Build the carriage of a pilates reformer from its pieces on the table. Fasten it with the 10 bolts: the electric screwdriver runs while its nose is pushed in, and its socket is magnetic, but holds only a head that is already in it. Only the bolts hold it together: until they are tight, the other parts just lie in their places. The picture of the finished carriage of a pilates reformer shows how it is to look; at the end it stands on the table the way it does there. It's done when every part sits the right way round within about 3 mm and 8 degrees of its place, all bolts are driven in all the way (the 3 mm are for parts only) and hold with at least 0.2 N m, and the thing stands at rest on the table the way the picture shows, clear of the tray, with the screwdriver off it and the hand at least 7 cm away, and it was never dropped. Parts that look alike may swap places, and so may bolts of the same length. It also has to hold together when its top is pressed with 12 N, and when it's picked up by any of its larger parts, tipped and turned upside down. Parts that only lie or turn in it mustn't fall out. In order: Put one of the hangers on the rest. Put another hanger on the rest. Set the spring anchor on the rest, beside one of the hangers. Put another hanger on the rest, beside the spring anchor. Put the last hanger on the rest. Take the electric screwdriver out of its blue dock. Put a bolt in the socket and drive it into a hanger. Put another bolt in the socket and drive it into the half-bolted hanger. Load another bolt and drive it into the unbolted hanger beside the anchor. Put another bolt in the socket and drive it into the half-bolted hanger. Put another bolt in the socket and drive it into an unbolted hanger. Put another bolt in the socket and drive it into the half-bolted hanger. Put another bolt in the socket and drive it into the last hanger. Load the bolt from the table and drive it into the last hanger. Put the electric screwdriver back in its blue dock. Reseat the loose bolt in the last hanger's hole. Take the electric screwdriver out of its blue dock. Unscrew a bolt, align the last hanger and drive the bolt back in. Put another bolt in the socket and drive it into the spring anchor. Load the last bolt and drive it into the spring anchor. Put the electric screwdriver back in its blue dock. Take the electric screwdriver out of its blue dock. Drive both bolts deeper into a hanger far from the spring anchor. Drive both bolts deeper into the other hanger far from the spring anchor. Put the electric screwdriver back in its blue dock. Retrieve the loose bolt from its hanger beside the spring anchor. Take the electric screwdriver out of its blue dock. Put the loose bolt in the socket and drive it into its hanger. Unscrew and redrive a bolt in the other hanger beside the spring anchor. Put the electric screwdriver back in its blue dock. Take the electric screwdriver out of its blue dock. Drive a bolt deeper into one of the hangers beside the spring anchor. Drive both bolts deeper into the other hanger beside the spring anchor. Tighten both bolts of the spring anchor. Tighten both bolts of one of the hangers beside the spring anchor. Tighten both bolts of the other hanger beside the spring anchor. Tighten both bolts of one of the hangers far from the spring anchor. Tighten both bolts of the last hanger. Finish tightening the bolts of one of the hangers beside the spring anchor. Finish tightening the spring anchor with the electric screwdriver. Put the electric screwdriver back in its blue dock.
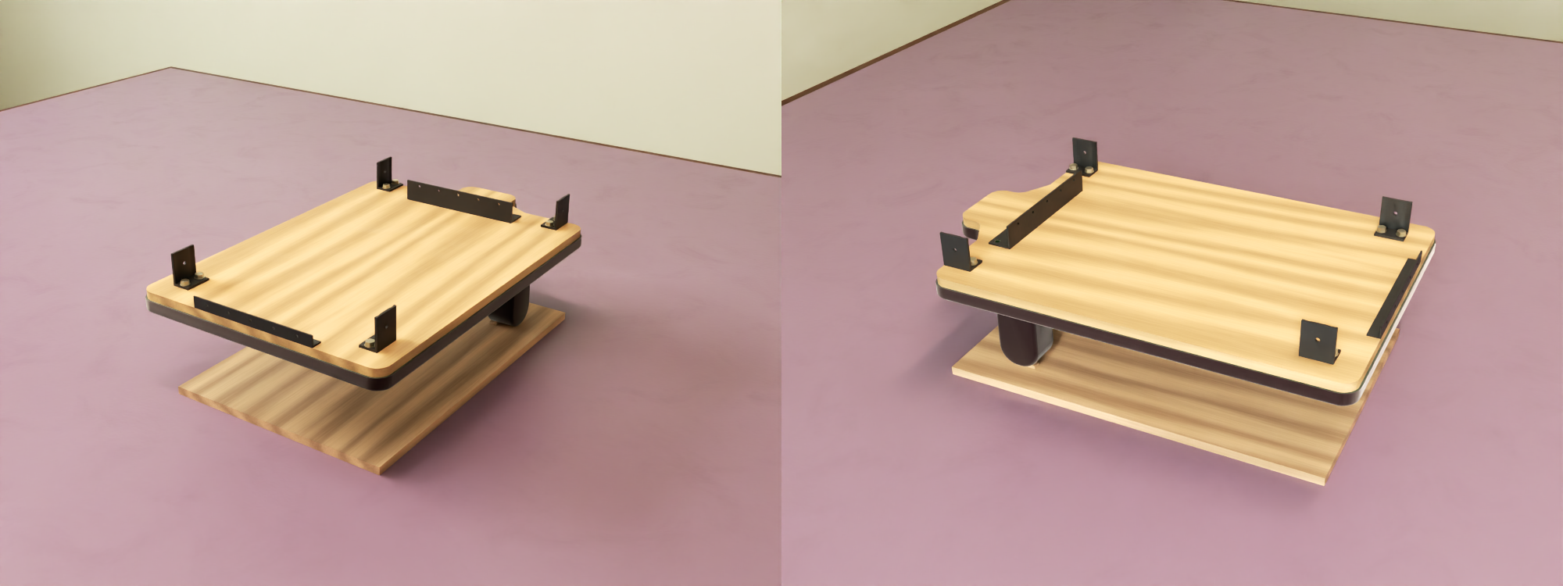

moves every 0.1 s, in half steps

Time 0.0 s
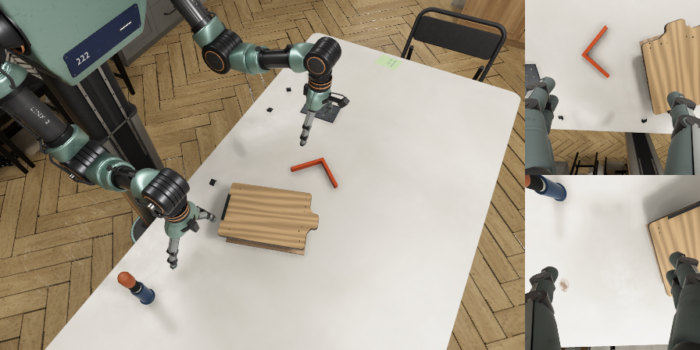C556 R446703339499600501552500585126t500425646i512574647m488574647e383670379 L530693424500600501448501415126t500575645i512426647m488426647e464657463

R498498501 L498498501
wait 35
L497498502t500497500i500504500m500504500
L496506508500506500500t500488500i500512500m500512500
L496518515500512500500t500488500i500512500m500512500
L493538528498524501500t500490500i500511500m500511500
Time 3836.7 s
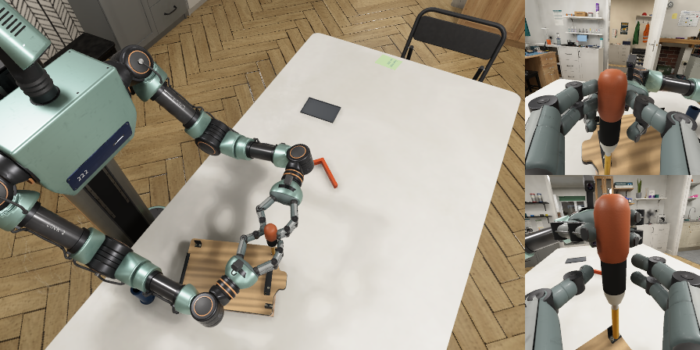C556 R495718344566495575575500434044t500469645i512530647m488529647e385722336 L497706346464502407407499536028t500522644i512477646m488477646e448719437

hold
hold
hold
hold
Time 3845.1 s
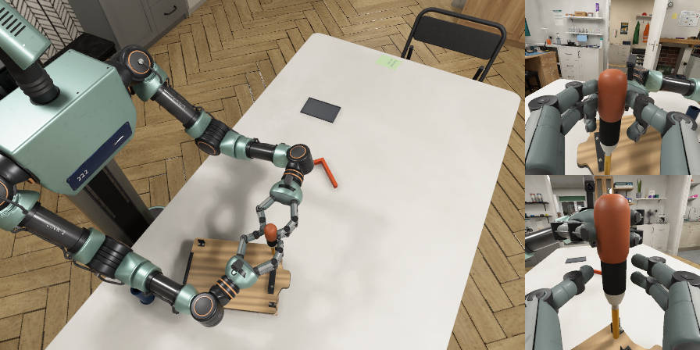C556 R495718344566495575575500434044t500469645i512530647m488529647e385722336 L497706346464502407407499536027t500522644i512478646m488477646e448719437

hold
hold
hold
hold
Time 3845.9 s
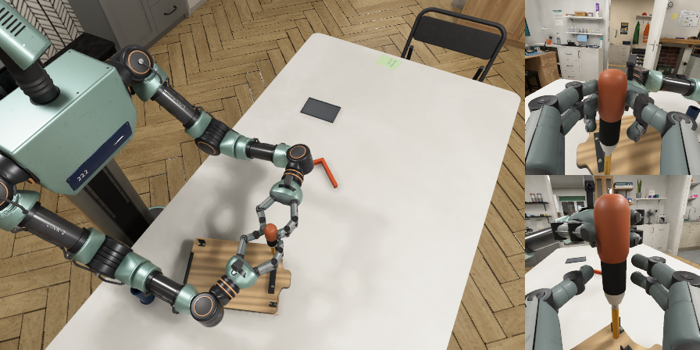C556 R495718344566495575575500434044t500469645i512530647m488529647e385722336 L497706346464502407407499536027t500522644i512478646m488477646e448719437

hold
hold
hold
hold
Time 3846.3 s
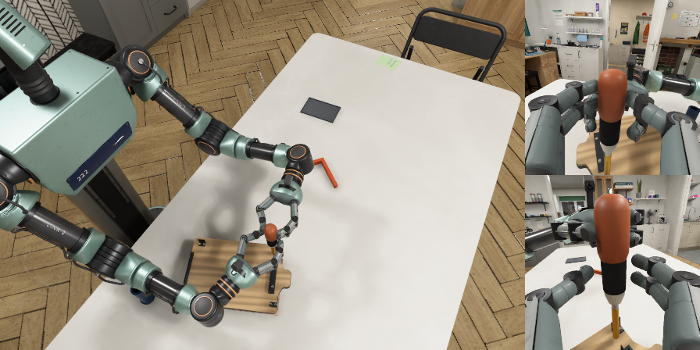C556 R495718344566495575575500434044t500469645i512530647m488529647e385722336 L497706346464502407407499536027t500522644i512478646m488477646e448719437

hold
hold
hold
hold
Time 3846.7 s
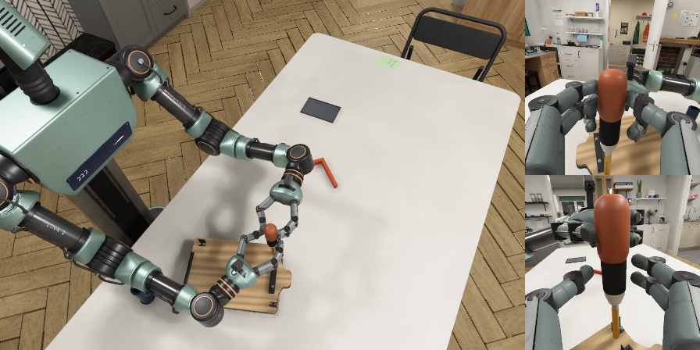C556 R495718344566495575575500434044t500469645i512530647m488529647e385722336 L497706346464502407407499536027t500522644i512478646m488477646e448719437

hold
hold
hold
hold
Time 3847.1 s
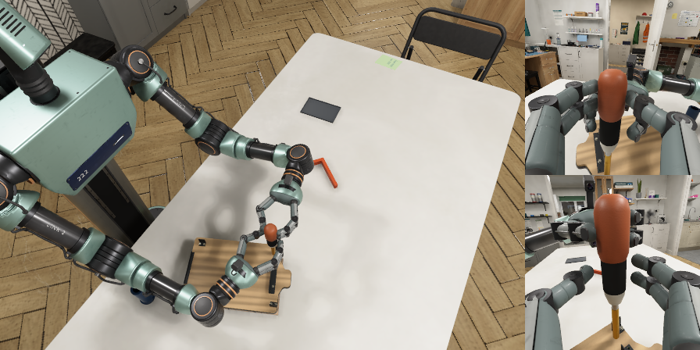C556 R495718344566495575575500434044t500469645i512530647m488529647e385722336 L497706346464502407407499536027t500522644i512478646m488477646e448719437

hold
hold
hold
hold
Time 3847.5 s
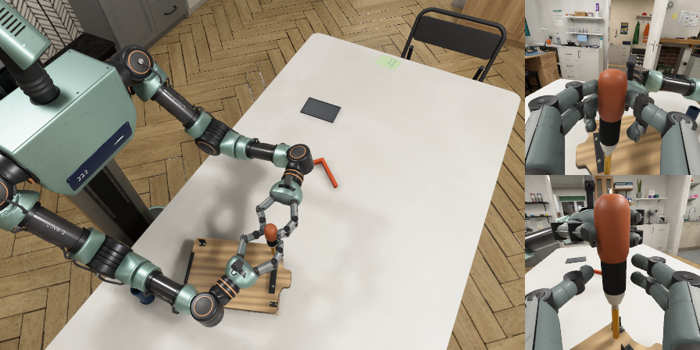C556 R495718344566495575575500434044t500469645i512530647m488529647e385722336 L497706346464502407407499536027t500522644i512478646m488477646e448719437

hold
hold
hold
hold
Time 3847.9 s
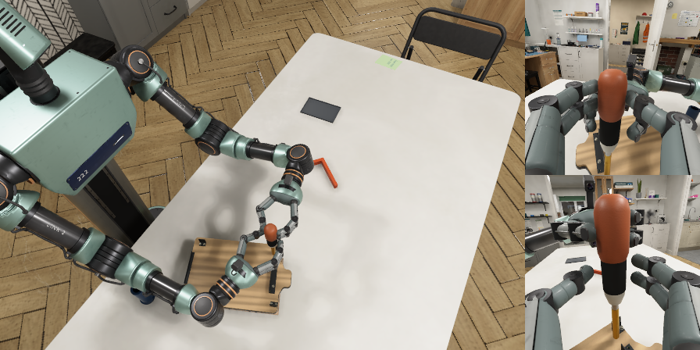C556 R495718344566495575575500434044t500469645i512530647m488529647e385722336 L497706346464502407407499536027t500522644i512478646m488477646e448719437

hold
hold
hold
hold
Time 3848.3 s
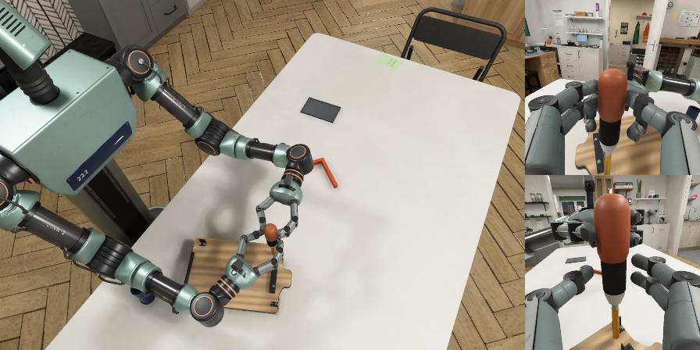C556 R495718344566495575575500434044t500469645i512530647m488529647e385722336 L497706346464502407407499536027t500522644i512478646m488477646e448719437

hold
hold
hold
hold
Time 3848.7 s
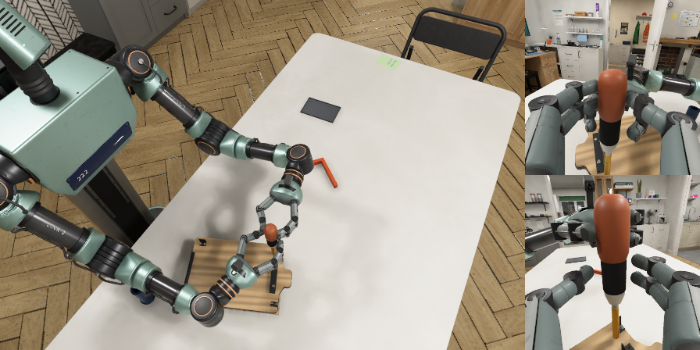C556 R495718344566495575575500434044t500469645i512530647m488529647e385722336 L497706346464502407407499536027t500522644i512478646m488477646e448719437

Lm500525491
hold
hold
hold
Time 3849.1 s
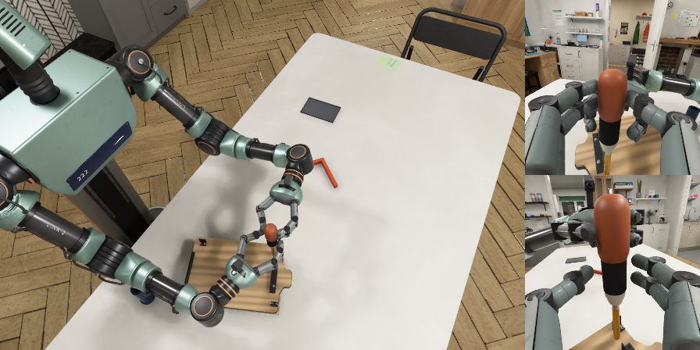C556 R495718344566495575575500434044t500469645i512530647m488529647e385722336 L497706346464502407407499536028t500522644i512477646m488477646e448719437

hold
hold
hold
hold
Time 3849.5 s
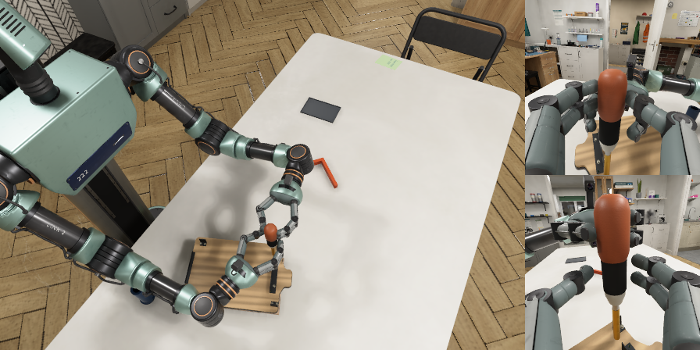C556 R495718344566495575575500434044t500469645i512530647m488529647e385722336 L497706346464502407407499536028t500522644i512477646m488477646e448719437

hold
hold
hold
hold
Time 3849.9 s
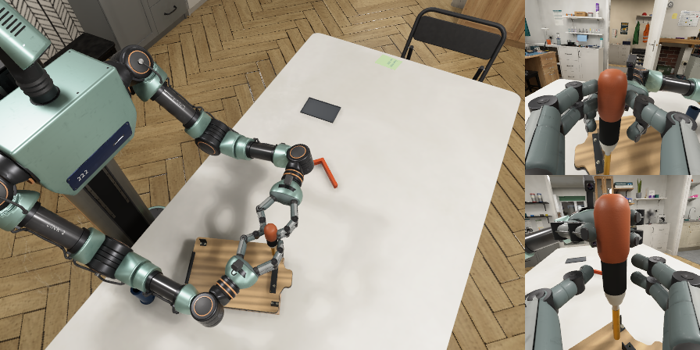C556 R495718344566495575575500434044t500469645i512530647m488529647e385722336 L497706346464502407407499536028t500522644i512477646m488477646e448719437

hold
hold
hold
hold
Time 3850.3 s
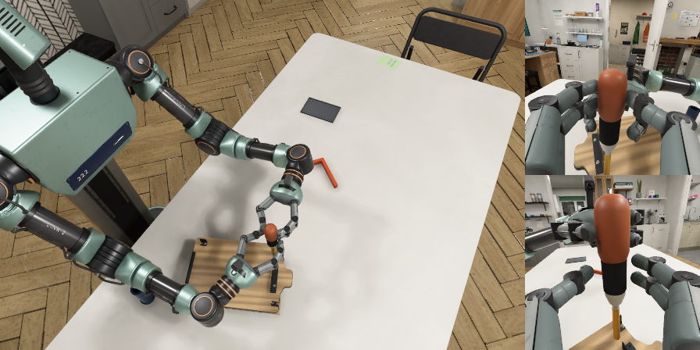C556 R495718344566495575575500434044t500469645i512530647m488529647e385722336 L497706346464502407407499536028t500522644i512477646m488477646e448719437

hold
hold
hold
hold
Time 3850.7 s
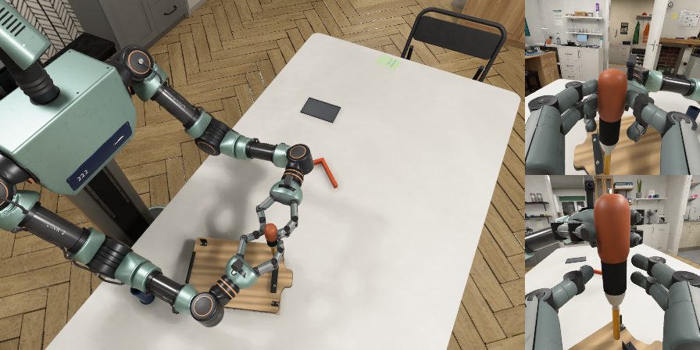C556 R495718344566495575575500434044t500469645i512530647m488529647e385722336 L497706346464502407407499536028t500522644i512477646m488477646e448719437

hold
R500498503 L500496503
R507500502 L505496504
R516502505502498499500 L515498507
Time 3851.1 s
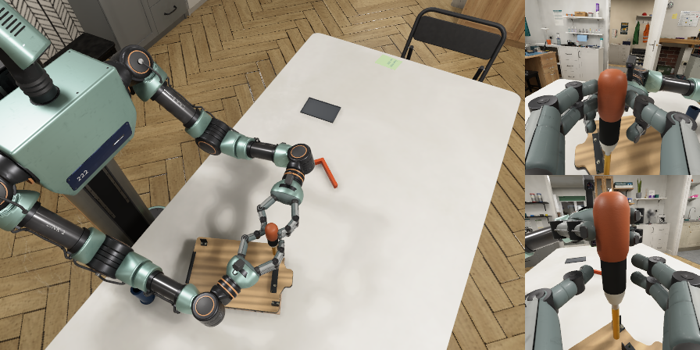C556 R497718345566494575575500434044t500469645i512530647m488529647e386722336 L498706347464502407407499536028t500522644i512477646m488477646e449719437

R525500507 L524498509
R526500508t500504500i500494499m500495500 L527498510
R520500507 L522498509
R511500504t500504501i500494500m500495500 L512498506m500526490
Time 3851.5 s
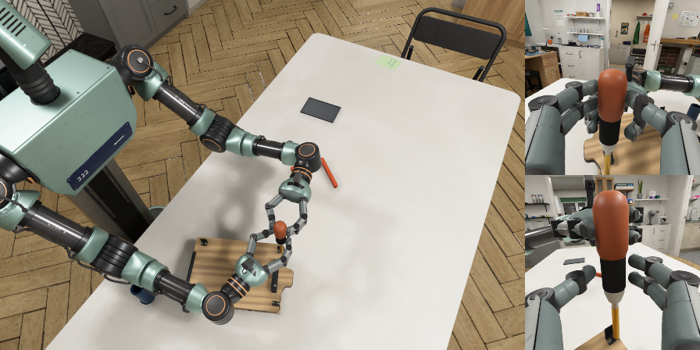C556 R502719346566494575575500434036t500472645i512525646m488526647e390718335 L504707349464502407407499536028t500522644i512477646m488477646e453716437

Rt500504500i500495500m500495500 L502498503
Rt500504500i500495500m500495500
Rt500505500i500495500m500495500 Lt500469485
Rt500505500i500495500m500495500
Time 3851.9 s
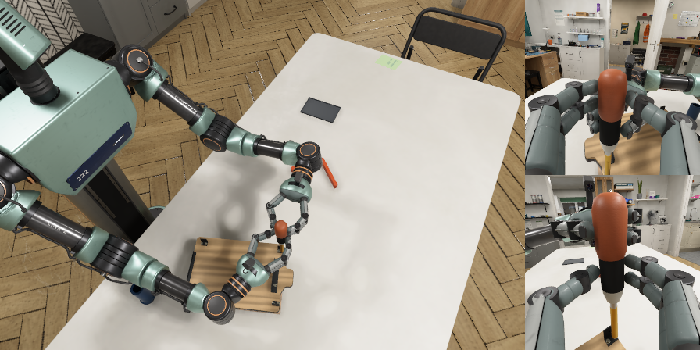C556 R502719346566494575575500434027t500477645i512521647m488521647e391717335 L504707349464502407407499536028t500522644i512477646m488477646e453715437

Rt500505500i500501500m500495500 Lm500525490
Rt500505498i500495498m500496498
Rt500518493i500485495m500486495
Rt500529486i500475490m500477490
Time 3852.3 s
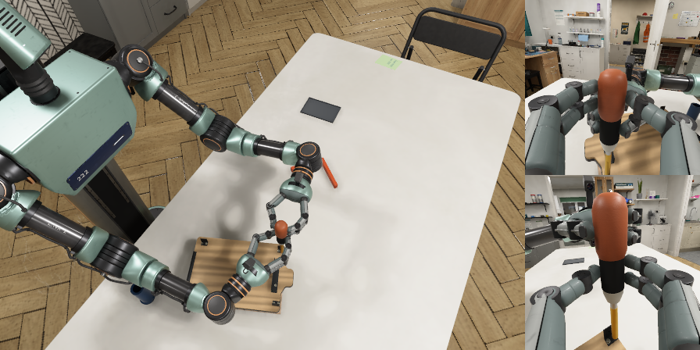C556 R502719346566494575575500434024t500479645i512520646m488520646e391717335 L504707349464502407407499536028t500522644i512478646m488477646e453715437

Rt500532483i500473488m500473488
Rt500532483i500472488m500473488
hold
hold
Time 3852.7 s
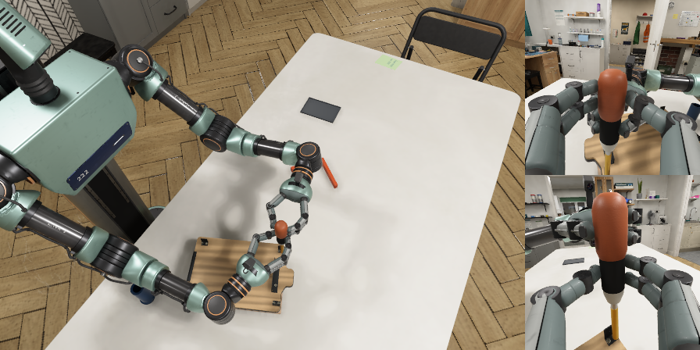C556 R502719346566494575575500434023t500480645i512520646m488519646e391717335 L504707349464502407407499536027t500522644i512478646m488477646e453715437

hold
hold
hold
hold
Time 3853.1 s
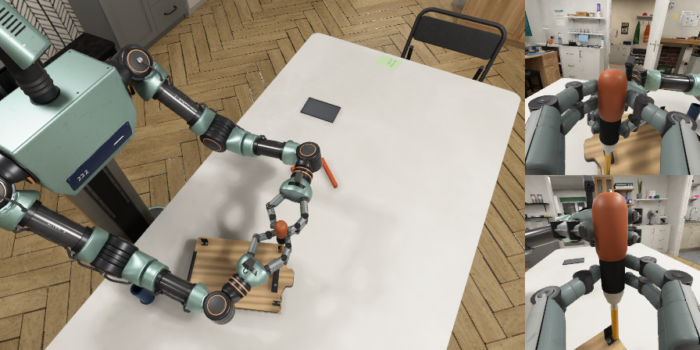C556 R502719346566494575575500434023t500480645i512520646m488519646e391717335 L504707349464502407407499536027t500522644i512478646m488477646e453715437

hold
hold
hold
hold
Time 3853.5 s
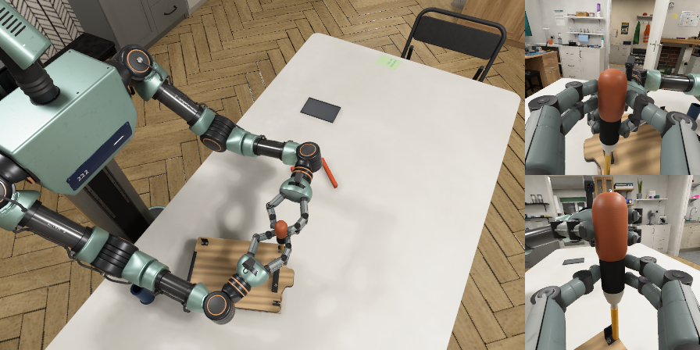C556 R502719346566494575575500434023t500480645i512520646m488519646e391717335 L504707349464502407407499536027t500522644i512478646m488477646e453715437

hold
hold
hold
hold
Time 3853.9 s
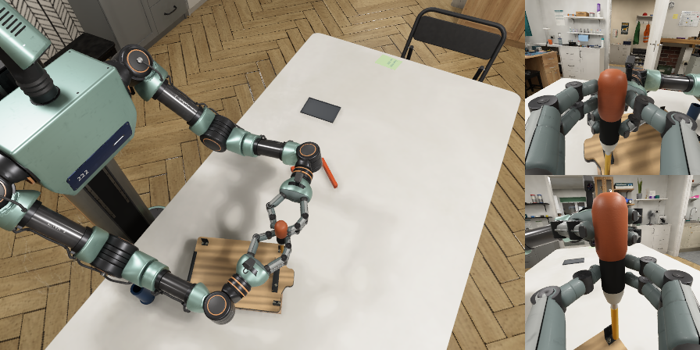C556 R502719346566494575575500434023t500480645i512520646m488519646e391717335 L504707349464502407407499536027t500522644i512478646m488477646e453715437

hold
hold
hold
hold
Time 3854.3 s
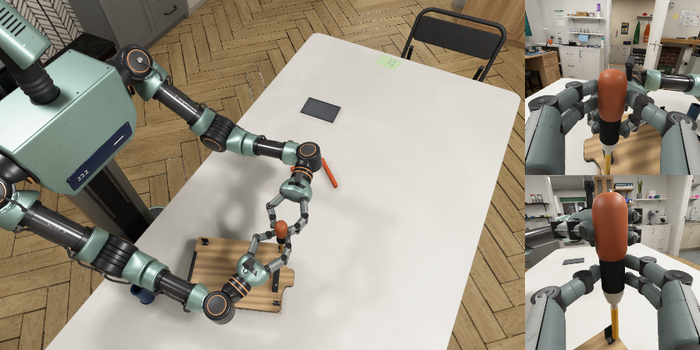C556 R502719346566494575575500434023t500480645i512520646m488519646e391717335 L504707349464502407407499536027t500522644i512478646m488477646e453715437

hold
hold
hold
hold
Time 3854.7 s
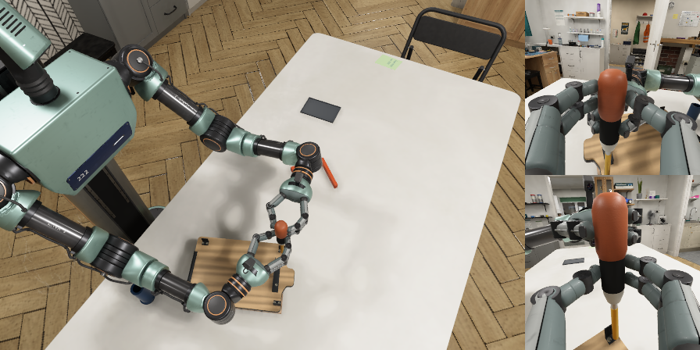C556 R502719346566494575575500434023t500480645i512520646m488519646e391717335 L504707349464502407407499536027t500522644i512478646m488477646e453715437

hold
hold
hold
hold
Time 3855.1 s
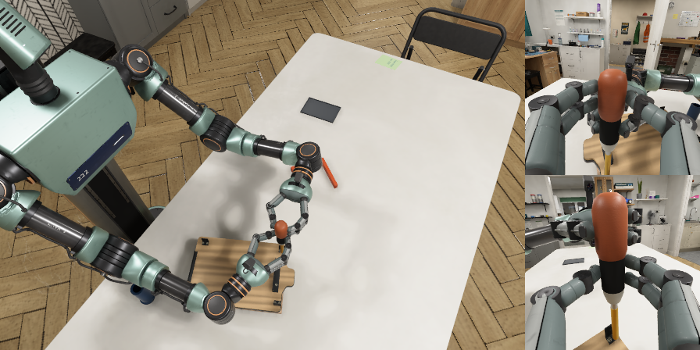C556 R502719346566494575575500434023t500480645i512520646m488519646e391717335 L504707349464502407407499536027t500522644i512478646m488477646e453715437

hold
hold
hold
hold
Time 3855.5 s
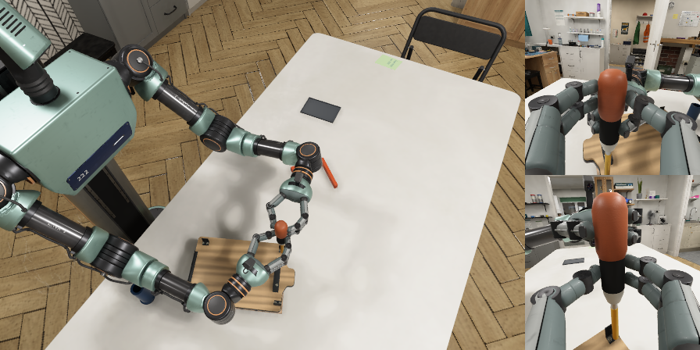C556 R502719346566494575575500434023t500480645i512520646m488519646e391717335 L504707349464502407407499536027t500522644i512478646m488477646e453715437

hold
hold
hold
hold
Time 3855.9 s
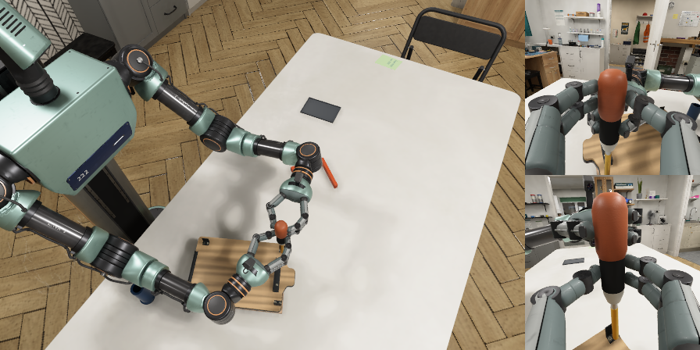C556 R502719346566494575575500434023t500480645i512520646m488519646e391717335 L504707349464502407407499536027t500522644i512478646m488477646e453715437

hold
hold
hold
hold
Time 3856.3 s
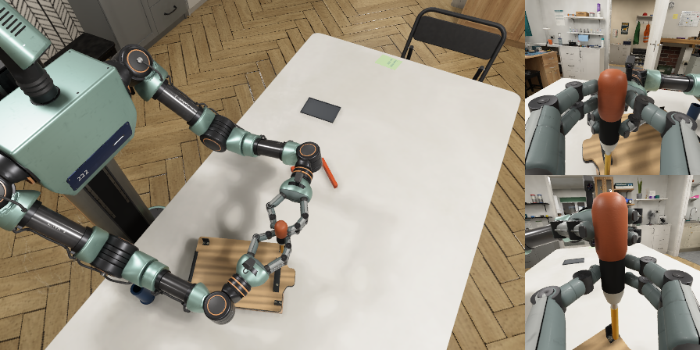C556 R502719346566494575575500434023t500480645i512520646m488519646e391717335 L504707349464502407407499536027t500522644i512478646m488477646e453715437

Rt500531484
hold
hold
hold
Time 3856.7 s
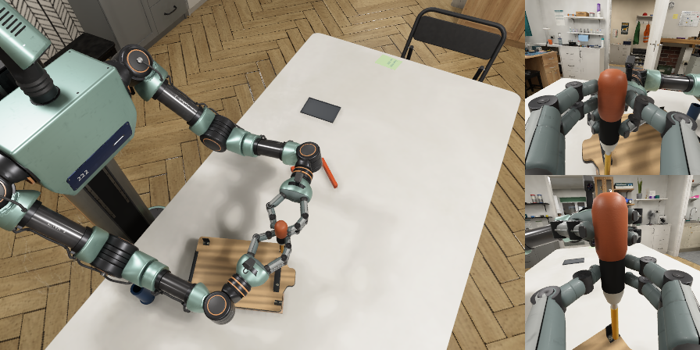C556 R502719346566494575575500434023t500480645i512520646m488519646e391717335 L504707349464502407407499536027t500522644i512478646m488477646e453715437

hold
hold
hold
hold
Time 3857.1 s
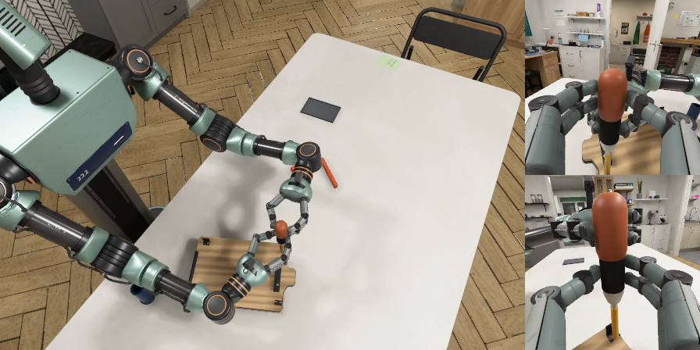C556 R502719346566494575575500434023t500480645i512520646m488519646e391717335 L504707349464502407407499536027t500522644i512478646m488477646e453715437

hold
hold
hold
hold
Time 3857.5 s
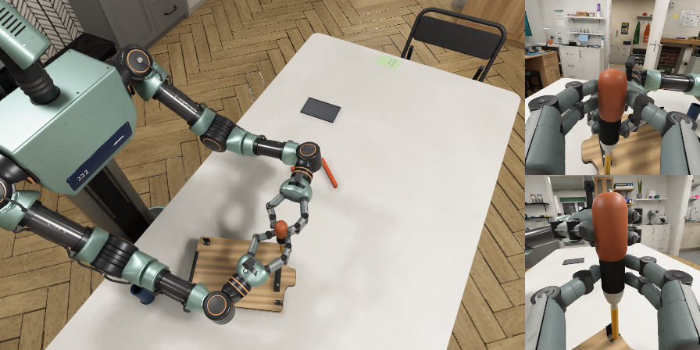C556 R502719346566494575575500434023t500480645i512520646m488519646e391717335 L504707349464502407407499536027t500522644i512478646m488477646e453715437

hold
hold
hold
hold
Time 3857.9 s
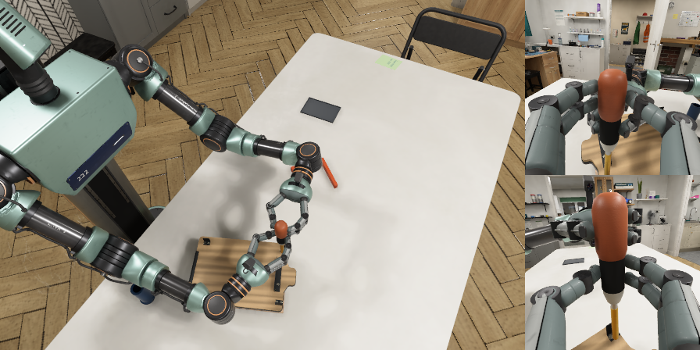C556 R502719346566494575575500434023t500480645i512520646m488519646e391717335 L504707349464502407407499536027t500522644i512478646m488477646e453715437

hold
R504498505 L504496505
R509498508 L510498510
R513498510m500473488 L513498510m500526490
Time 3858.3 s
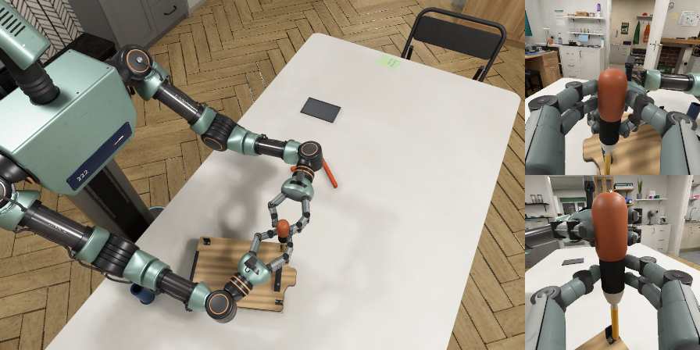C556 R504719347566494575575500434023t500480645i512520646m488519646e392716335 L505707350464502407407499536027t500522644i512478646m488477646e454714437

R510498507 L512498509
R505498504 L506498505
hold
R497498500 L496498501
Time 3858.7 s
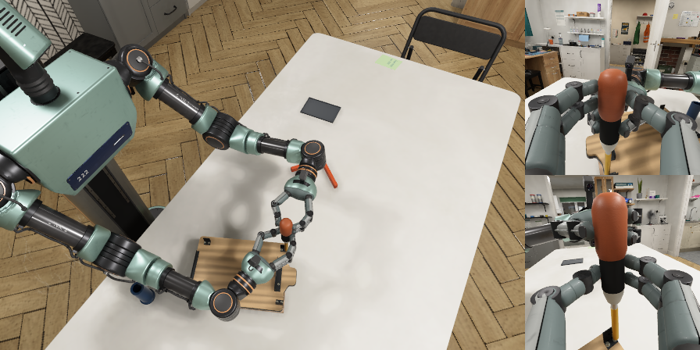C556 R505720348566494575575500434023t500480645i512520646m488519646e394715335 L507708351464502407407499536027t500522644i512478646m488477646e455713437

R496500501 L496498501
R496502501 L497500502
R497502500 L497500502
R497502500 L496500501
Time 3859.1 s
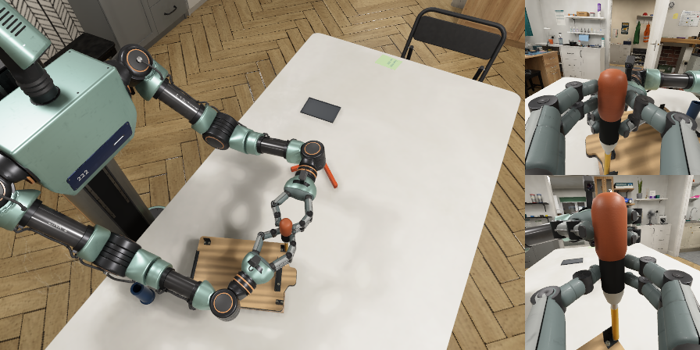C556 R505720348566494575575500434022t500480645i512519646m488519646e394714335 L507708351464502407407499536027t500522644i512478646m488477646e455713438

R497502500 L497500500
hold
L497500500
R497504500 L497504500
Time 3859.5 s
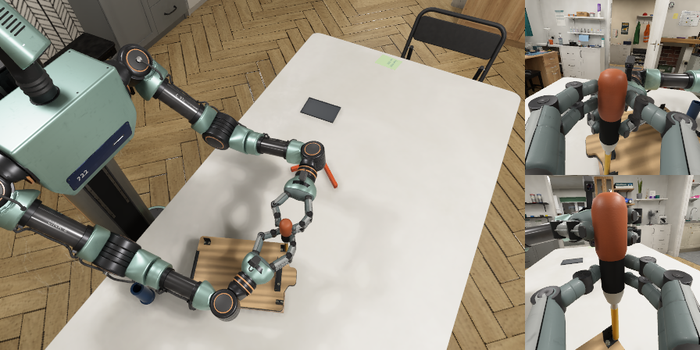C556 R505721348566494575575500434022t500480645i512519646m488519646e394714335 L507709351464502407407500536027t500522644i512478646m488477646e455713437

R497508500 L497508500
R496512501 L497510502
R497514502 L497510502
L498508501
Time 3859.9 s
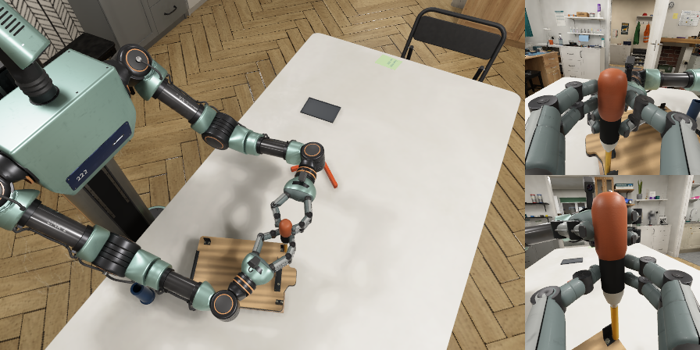C556 R505722348566493575575499434022t500480645i512519646m488519646e394714334 L507710351464502407407500536027t500522644i512478646m488477646e455713437

R498506501
R500504500 L500502500
R500498500 L500496500
R498494501 L497492500
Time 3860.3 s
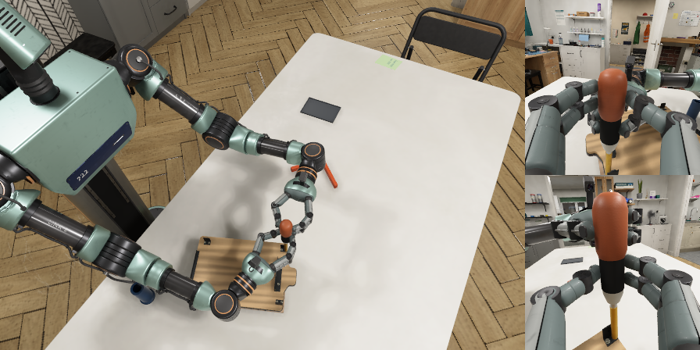C556 R505722348566494575575500434022t500480645i512519646m488519646e394714334 L507710351464502407407499536027t500522644i512478646m488477646e455713437

R497492502 L497492500
L497494500
L497494500
hold
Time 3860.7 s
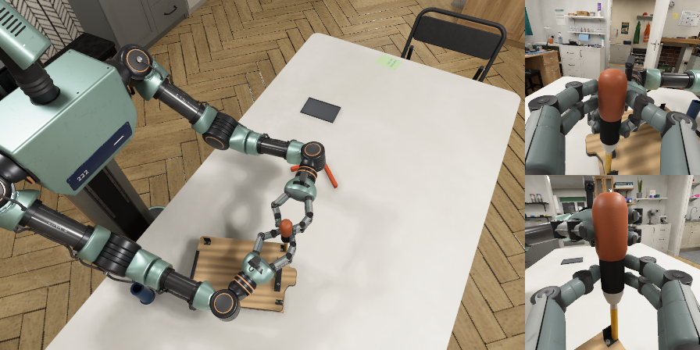C556 R505721348566494575575500434022t500480645i512519646m488519646e394714335 L507709351464502407407499536027t500522644i512478646m488478646e455713437

hold
hold
hold
Rt500528486i500475489m500475489
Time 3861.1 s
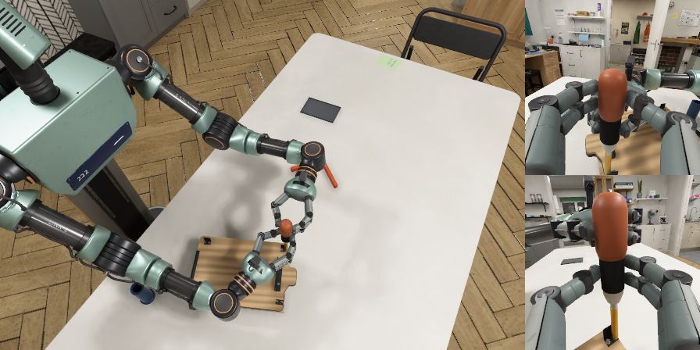C556 R505721348566494575575500434022t500480645i512519646m488519646e394714335 L507709351464502407407499536027t500522644i512478646m488478646e455713437

R498498501500496500500t500513495i500488496m500488496 L497496500500494500500
R499496498500490500500t500499500i500500501m500501500 L496494501500488500500
R497494500500488500500t500498500i500502500m500502500 L496494501499488498500
Rt500498500i500503500m500503500 L496492501
